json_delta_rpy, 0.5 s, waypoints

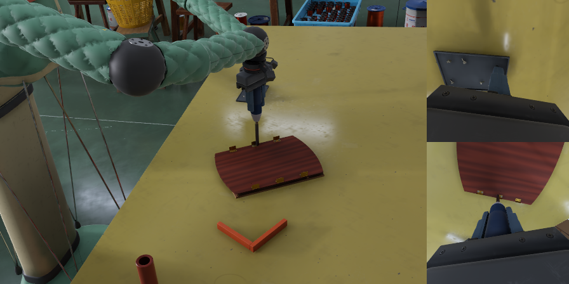R 734 129 931, -1 3 -100, -54 -84 -2, 36. L 644 468 783, 0 -1 -100, -21 -98 1, 0. Camera 1040 -1172 1655, -28 80 -54, 96 28 -9

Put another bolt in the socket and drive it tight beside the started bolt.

{"right": {"position": {"x": 0.1, "y": 0.5, "z": -1.8}, "rotation": {"roll": -0.4, "pitch": -0.3, "yaw": 0.0}, "grip": 0.00}, "left": {"position": {"x": 0.3, "y": 0.3, "z": -0.4}}}
